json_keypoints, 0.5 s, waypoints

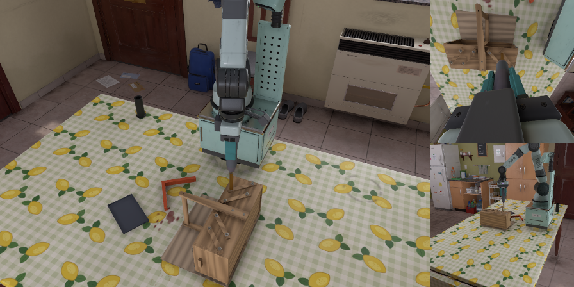R 323 103 1085, -1 0 -100, -96 -27 1, 32. Camera 1009 379 1735, -69 -33 -64, -42 91 -2
{"arm": {"points": [324.8, 102.5, 1204.7, 348.4, 109.4, 1084.5, 298.3, 95.6, 1085.1]}}

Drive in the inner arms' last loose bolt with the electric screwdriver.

{"arm": {"points": [323.8, 108.6, 1221.7, 341.8, 114.2, 1101.7, 305.1, 104.0, 1101.8]}}
